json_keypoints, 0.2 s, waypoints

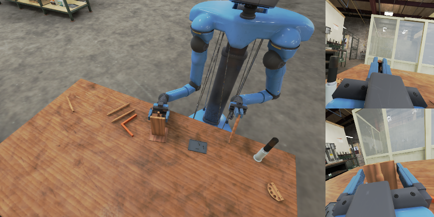R 546 -288 929, 93 27 24, 28 -96 -1, 94. L 374 134 991, 91 9 41, 11 -99 -3, 13. Base. Camera 1079 2 1724, -59 -28 -76, -43 90 -1
{"right": {"points": [434.3, -320.5, 901.2, 530.2, -233.0, 929.8, 562.4, -342.4, 929.0]}, "left": {"points": [265.4, 123.2, 941.7, 376.1, 117.6, 990.5, 372.4, 150.7, 991.4]}, "base": [0.0, 0.0, 0.000]}

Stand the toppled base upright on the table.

{"right": {"points": [425.1, -323.5, 902.7, 520.8, -236.0, 931.4, 553.1, -345.4, 930.7]}, "left": {"points": [265.3, 123.3, 941.7, 375.3, 124.3, 990.7, 373.0, 144.3, 991.3]}, "base": [0.0, 0.1, 0.000]}
